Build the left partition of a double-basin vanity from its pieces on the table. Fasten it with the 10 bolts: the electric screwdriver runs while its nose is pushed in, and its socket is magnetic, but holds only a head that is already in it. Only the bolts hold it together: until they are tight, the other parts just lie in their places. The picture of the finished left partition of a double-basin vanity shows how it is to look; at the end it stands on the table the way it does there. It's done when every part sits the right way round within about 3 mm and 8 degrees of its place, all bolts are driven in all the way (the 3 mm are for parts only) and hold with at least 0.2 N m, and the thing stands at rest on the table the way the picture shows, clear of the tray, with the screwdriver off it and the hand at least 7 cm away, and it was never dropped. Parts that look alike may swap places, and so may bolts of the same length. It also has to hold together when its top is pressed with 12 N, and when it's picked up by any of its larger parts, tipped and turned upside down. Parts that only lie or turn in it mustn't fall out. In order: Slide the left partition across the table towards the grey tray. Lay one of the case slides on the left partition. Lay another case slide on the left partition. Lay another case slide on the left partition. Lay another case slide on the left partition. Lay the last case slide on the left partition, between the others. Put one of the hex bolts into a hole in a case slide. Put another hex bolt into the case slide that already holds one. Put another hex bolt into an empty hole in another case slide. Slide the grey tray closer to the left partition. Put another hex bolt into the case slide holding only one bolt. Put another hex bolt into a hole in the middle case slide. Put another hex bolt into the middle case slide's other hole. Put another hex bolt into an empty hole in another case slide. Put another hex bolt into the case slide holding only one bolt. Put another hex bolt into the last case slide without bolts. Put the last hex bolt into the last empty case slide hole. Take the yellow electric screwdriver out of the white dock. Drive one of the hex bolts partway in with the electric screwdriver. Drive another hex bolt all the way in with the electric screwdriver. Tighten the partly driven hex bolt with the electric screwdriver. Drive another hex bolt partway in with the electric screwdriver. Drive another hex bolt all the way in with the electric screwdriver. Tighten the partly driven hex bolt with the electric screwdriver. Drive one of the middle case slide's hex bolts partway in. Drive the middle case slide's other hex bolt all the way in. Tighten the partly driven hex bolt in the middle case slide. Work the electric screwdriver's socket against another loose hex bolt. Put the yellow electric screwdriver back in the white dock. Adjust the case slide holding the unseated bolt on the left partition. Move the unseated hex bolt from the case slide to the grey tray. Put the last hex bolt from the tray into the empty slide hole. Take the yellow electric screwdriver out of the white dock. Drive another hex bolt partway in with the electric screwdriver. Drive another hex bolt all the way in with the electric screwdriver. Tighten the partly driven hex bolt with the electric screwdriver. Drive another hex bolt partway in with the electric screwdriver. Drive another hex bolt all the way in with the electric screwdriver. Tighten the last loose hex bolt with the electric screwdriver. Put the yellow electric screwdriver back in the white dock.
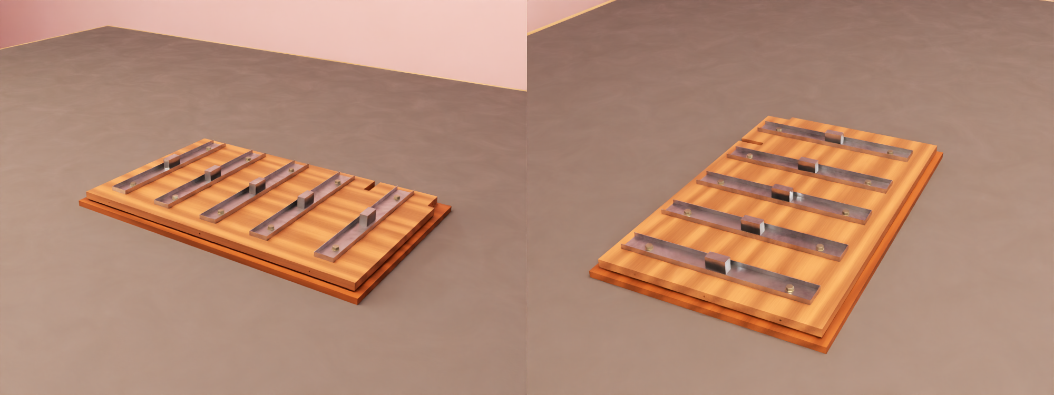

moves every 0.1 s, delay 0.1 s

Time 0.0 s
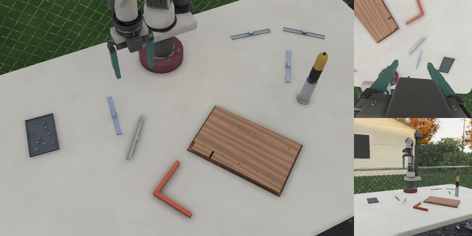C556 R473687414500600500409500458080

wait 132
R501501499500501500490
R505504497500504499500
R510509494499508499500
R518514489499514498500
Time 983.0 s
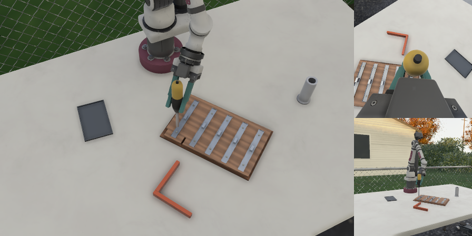C556 R499727411472579445411500545033

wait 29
R501499502
R503498506500501500500
R507497513501503499500
R513497520501505499500
R517498527501507499500
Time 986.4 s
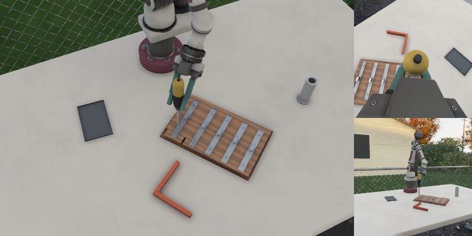C556 R500726414471579446412500547033

R519501535501509499500
R519504537501509500500
R517507533501508501500
R513508526501507500500
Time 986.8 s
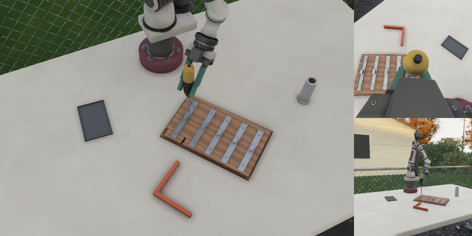C556 R509727430464579450419500559033

R509506518501505500500
R506504511
hold
hold
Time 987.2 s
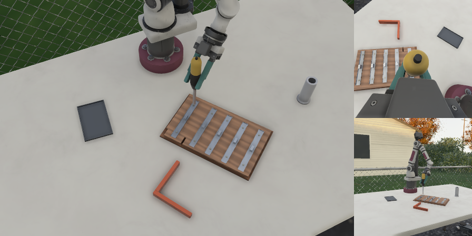C556 R512729437461579452422500563033

hold
hold
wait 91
R500500502
R499502505
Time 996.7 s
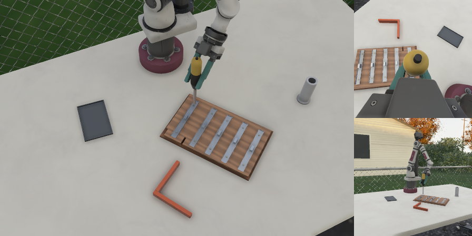C556 R512730437461579453422500563033

R497504507
R495504506
R493504505
R493504504
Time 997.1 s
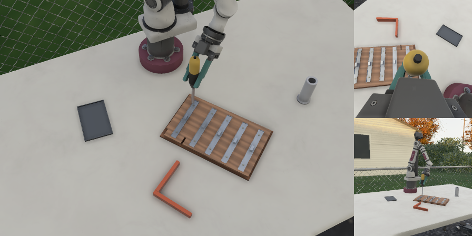C556 R510732439461579452422500563033

R494504503500501500500
R497504502
R499504501
R500503500
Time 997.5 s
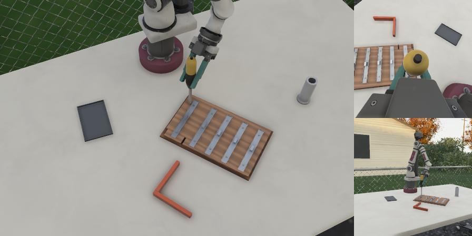C556 R508734440461579453423500564033

R501502500
R502500500
R502499499
hold
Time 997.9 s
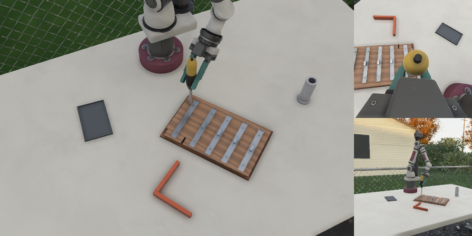C556 R509734440461579453423500564033

R501499499
R502499499
hold
hold
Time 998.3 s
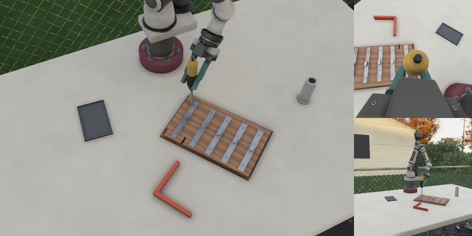C556 R509734440461579453423500564033

hold
hold
hold
R499499501
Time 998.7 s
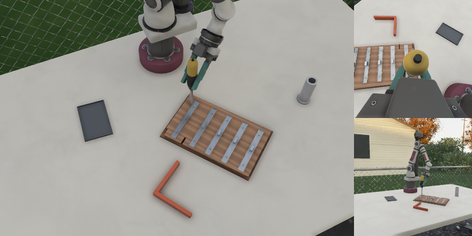C556 R509734440461579453423500564033

R499498501
R499496501
R500494500
R503493498
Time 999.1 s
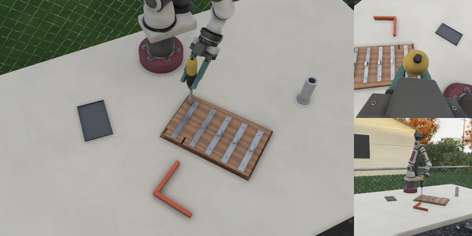C556 R509733440461579453423500564033

R506493497
R507494497
R507495496
R506496494
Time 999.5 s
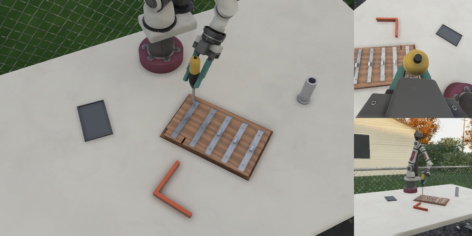C556 R512730438461579453423500564033

R504497494
hold
R500499500
hold
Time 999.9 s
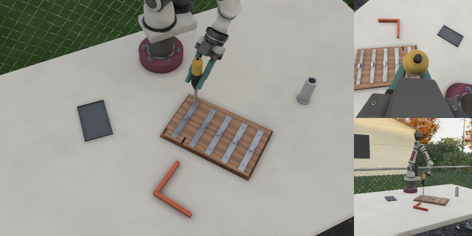C556 R513730437461579453423500564033

hold
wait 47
R500501502
R500504503
R500505502
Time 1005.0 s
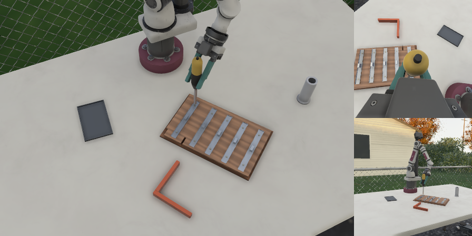C556 R513731438461579453423500564033

R500504501
R500503500
R501503500
R501502500
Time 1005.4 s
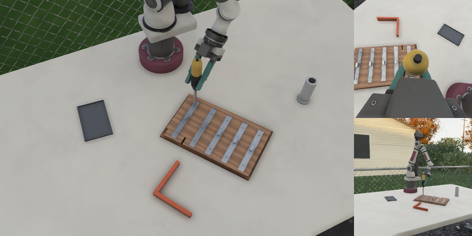C556 R513732438461579453423500564033

R500501500
R500502500
hold
R501503501
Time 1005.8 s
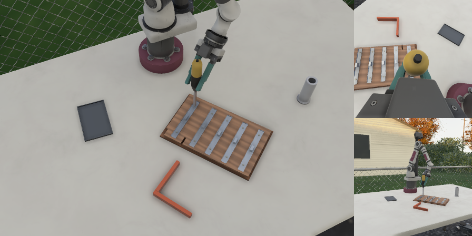C556 R513733438460578452423500564033

hold
hold
R500502501
hold
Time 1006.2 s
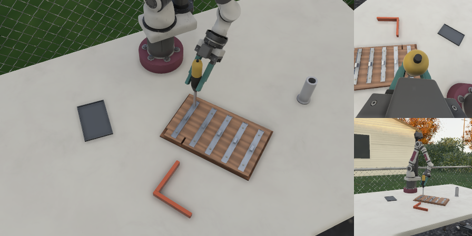C556 R513733438460578452423500564033

hold
hold
hold
hold
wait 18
